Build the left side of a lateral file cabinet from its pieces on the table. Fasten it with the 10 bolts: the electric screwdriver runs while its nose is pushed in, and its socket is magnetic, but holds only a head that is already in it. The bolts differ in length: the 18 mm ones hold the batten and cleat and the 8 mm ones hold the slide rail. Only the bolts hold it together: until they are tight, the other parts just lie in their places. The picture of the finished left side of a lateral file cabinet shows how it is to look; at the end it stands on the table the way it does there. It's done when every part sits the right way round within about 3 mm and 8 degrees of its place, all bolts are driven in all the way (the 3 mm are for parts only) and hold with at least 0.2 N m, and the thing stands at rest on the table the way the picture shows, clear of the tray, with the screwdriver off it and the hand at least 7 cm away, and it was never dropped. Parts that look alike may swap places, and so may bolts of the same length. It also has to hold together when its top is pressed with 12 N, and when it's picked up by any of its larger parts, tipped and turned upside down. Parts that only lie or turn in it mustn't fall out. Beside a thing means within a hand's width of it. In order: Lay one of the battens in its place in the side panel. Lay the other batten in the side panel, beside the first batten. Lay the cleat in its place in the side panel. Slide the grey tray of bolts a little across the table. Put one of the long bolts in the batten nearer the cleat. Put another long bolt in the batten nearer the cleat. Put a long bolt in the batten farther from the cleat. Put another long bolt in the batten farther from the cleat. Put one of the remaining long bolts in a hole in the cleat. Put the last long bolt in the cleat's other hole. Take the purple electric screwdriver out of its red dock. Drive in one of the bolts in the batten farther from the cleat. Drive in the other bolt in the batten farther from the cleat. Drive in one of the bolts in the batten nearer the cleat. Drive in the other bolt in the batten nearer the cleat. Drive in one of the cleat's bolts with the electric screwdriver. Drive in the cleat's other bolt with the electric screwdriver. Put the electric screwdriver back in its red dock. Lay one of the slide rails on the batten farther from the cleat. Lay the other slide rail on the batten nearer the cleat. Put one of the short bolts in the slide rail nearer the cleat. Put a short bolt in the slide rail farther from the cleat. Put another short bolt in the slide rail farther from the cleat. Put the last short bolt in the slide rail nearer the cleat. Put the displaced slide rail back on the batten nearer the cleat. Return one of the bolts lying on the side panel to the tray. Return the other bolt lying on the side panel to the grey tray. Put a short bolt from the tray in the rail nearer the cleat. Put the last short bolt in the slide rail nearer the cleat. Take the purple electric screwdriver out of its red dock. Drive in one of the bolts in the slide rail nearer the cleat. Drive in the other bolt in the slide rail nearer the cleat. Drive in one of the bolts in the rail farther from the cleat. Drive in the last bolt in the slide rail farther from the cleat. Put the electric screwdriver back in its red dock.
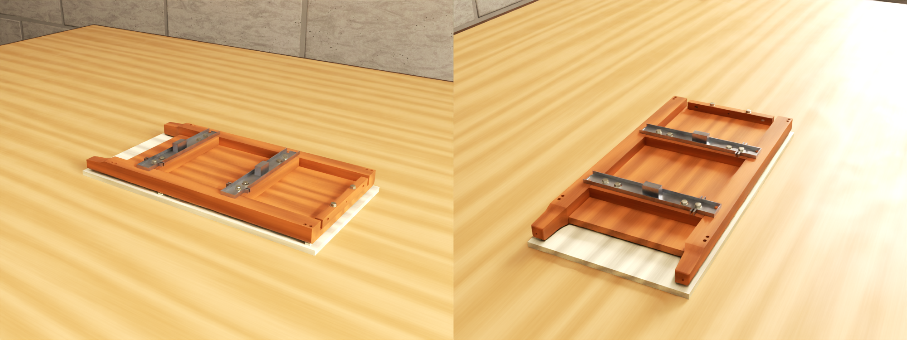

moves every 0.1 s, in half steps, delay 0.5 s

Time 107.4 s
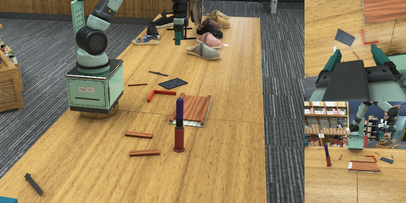C524 R530646765500600500477500403094e469547727

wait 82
R500500498500500500482
R498504490
R497510480
R495518464
R490526444
R487534426
R487540414
R483546407
R477544407500498500500
R475544405
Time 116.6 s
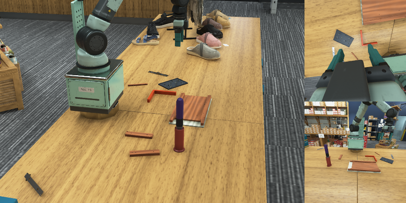C524 R529649759500600500477500403076e469546724

R473544409
R469542411
R465542409
R463542413
R461542411
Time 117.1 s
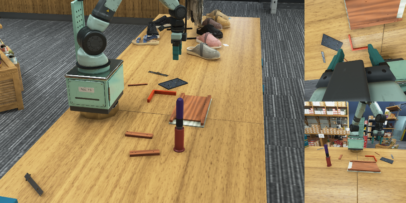C524 R524660735500600501477501403076e470544715

R459542411
R455542412
R453542414
R453542414
R451540416498498500500
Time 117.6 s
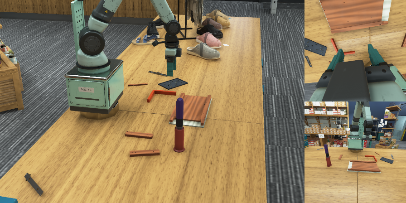C524 R515672710500600501477501403076e473544704

R447538418
R445538418
R443538422500500500500
R441538420
R439538418
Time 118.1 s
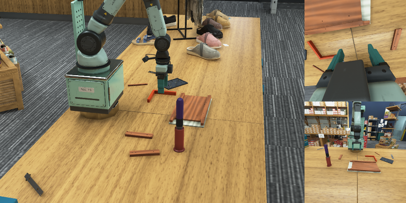C524 R503684686500600500478500403076e478548688

R439536422
R441534428
R448530434
R460524447
R475516465
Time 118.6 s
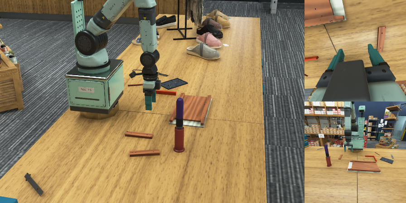C524 R488694664500600500478500402076e478556666

R485508478
R494504490
hold
hold
hold
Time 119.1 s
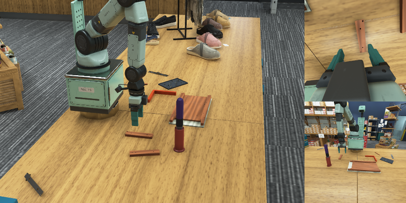C524 R474703646500600500478500402076e473563649

hold
hold
hold
hold
hold
hold
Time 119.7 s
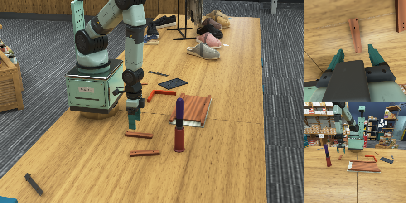C524 R473703644500600500478500402076e473563648

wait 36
R500500500500502500471
R500500498500510502500
R500500498500522502500
R500502500502536504500
R500504500502550506500
R502504498504560506500
R502502498504566504500
R504502498504566504500
R502504496502568502500
R502504498500568500500
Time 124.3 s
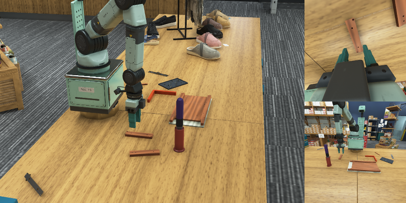C524 R473704644498600501458500409047e473564648

R502504498498568498500
R502504498496566498500
R502504498494568500500
R502502498494566500500
R502502498490566500500
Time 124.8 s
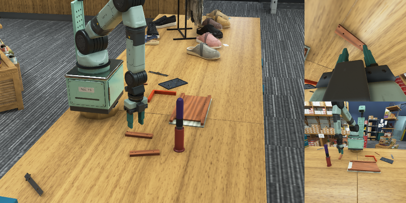C524 R474705643497600506413500451047e471565644

R502504498486566502500
R502504500484566505500
R502504500484562509500
R502504498484562511500
R500502498486564512500
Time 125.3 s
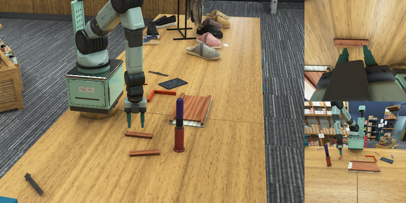C524 R474705643500600502401500513047e470565643

R500504498488560514500
R502504498489550516500
R504502498489546516500e599560647
R504502498489550520500e585584643
R502502498491556526500
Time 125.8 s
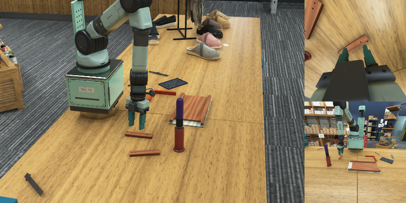C524 R475707643490599489427500568047e484567656

R502502498493558530500
R500502498495560530500
R500504500499554528500
R500506500501546524500
R500510500502530514500
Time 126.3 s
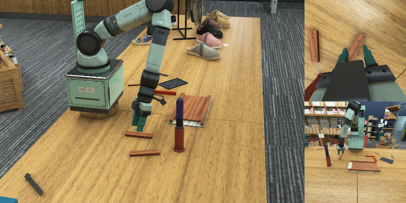C524 R475708642468594490470499595047e508587693

R500514500502516506500
R500512500
R500506500
hold
R500502500
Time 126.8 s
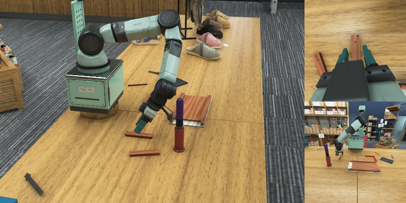C524 R476709642445583510518500598047e514607697

hold
hold
hold
hold
hold
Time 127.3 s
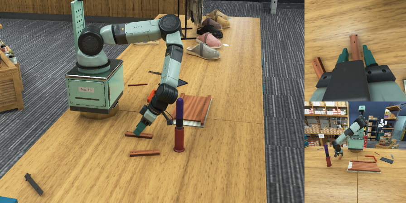C524 R476711642444582513522500598047e515609695

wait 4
R500504500
R500508500
R500510500
R500508500
R500508500
R500510500
R498510500
R498508500
R500506500
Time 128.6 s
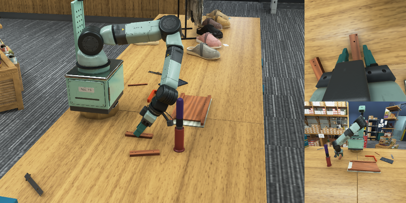C524 R476712642444582513522500598047e515610695

hold
hold
R500500500500500500460
R500500500500500500460
R500500500500500500460
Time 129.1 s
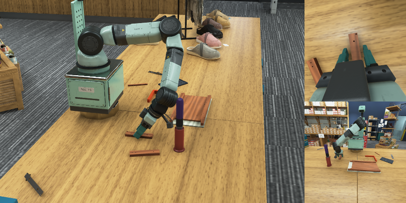C524 R476715642444582513522500598047e515612694

R500500500500500500467
hold
hold
hold
hold
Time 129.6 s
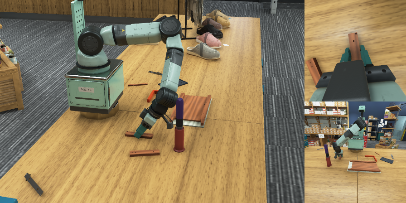C524 R476715642444582513522500598028e515612694

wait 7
R500498500
R500490500
R502480500500498500500
R508462506498492496500
R516450513498484490500
R533452527497468478500
R545458538499452468500
R552464544503444464500
R556470544505444462500
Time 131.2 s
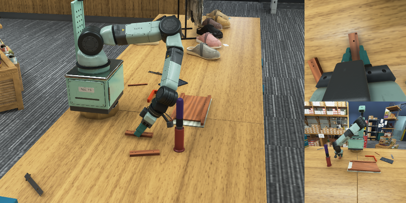C524 R476712642445582512520500598027e514607697

R556476544509446464500
R556478546515446463500
R558478546519444465500
R558480544521444467500e443434418
R558482546525444469500
